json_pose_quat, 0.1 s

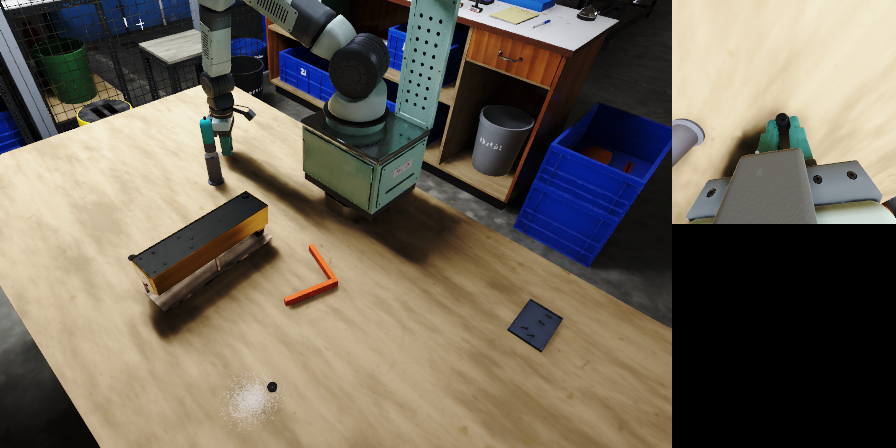R 132 -433 17, 0 0 -100, -70 -71 0, 18. Camera 754 585 790, -55 -48 -68, -69 72 4
{"arm": {"position": [0.132, -0.433, 0.017], "rotation": [0.000, -0.925, 0.381, -0.002], "gripper": 0.018}}

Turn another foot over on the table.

{"arm": {"position": [0.127, -0.427, 0.013], "rotation": [0.002, -0.925, 0.381, 0.000], "gripper": 0.014}}
